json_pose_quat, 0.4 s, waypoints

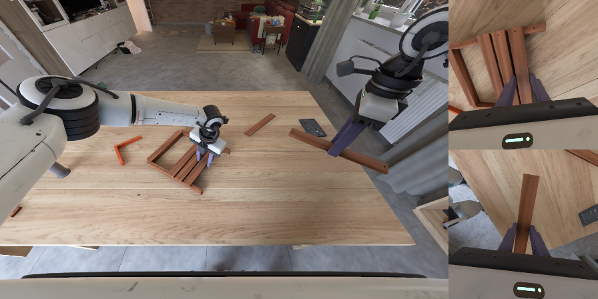R 424 -314 258, -1 0 -100, 83 -56 -1, 35. L 532 85 42, 10 19 -98, -47 -85 -21, 40. Base. Head 0 50. Camera 147 0 576, 64 0 -77, 0 -100 0
{"right": {"position": [0.424, -0.314, 0.258], "rotation": [0.002, -0.884, -0.468, 0.002], "gripper": 0.035}, "left": {"position": [0.532, 0.085, 0.042], "rotation": [0.103, -0.963, 0.249, -0.027], "gripper": 0.040}, "base": [0.000, 0.000, 0.000], "head": [-0.001, 0.873]}

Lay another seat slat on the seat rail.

{"right": {"rotation": [0.002, -0.884, -0.468, 0.001], "gripper": 0.025}, "left": {"position": [0.531, 0.086, 0.044]}}
